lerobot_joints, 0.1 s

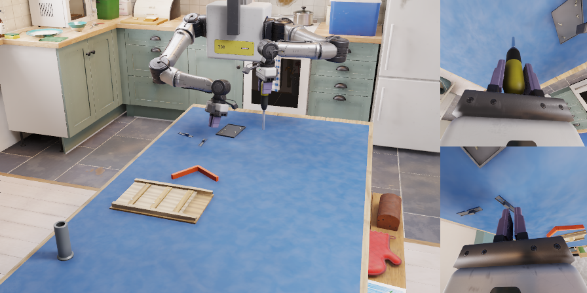R joints 65 11 -91 94 -130 92 -69, 481 19 80, 24 -13 -96, 46 89 0, 8. L joints 84 54 -82 113 88 -93 5, 480 250 269, 1 -3 -100, -81 -58 1, 32. Torso joints 501. Base. Camera 2405 654 877, -87 -27 -41, -30 95 0
{"right_j1.pos": 65.2, "right_j2.pos": 11.4, "right_j3.pos": -90.8, "right_j4.pos": 94.3, "right_j5.pos": -129.5, "right_j6.pos": 92.1, "right_j7.pos": -68.9, "right_grip.pos": 8, "left_j1.pos": 83.9, "left_j2.pos": 53.5, "left_j3.pos": -81.7, "left_j4.pos": 113.1, "left_j5.pos": 88.2, "left_j6.pos": -93.1, "left_j7.pos": 4.7, "left_grip.pos": 34, "t1.pos": 501.2, "forward.pos": 0.0, "left.pos": 0.0, "turn_left.pos": 0.0}

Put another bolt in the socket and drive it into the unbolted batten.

{"right_j1.pos": 65.3, "right_j2.pos": 11.4, "right_j3.pos": -90.7, "right_j4.pos": 94.1, "right_j5.pos": -129.5, "right_j6.pos": 92.0, "right_j7.pos": -69.1, "right_grip.pos": 9, "left_j1.pos": 84.1, "left_j2.pos": 53.4, "left_j3.pos": -81.7, "left_j4.pos": 112.8, "left_j5.pos": 88.3, "left_j6.pos": -93.2, "left_j7.pos": 4.5, "left_grip.pos": 0, "t1.pos": 501.3, "forward.pos": -5.1, "left.pos": 0.4, "turn_left.pos": 0.0}
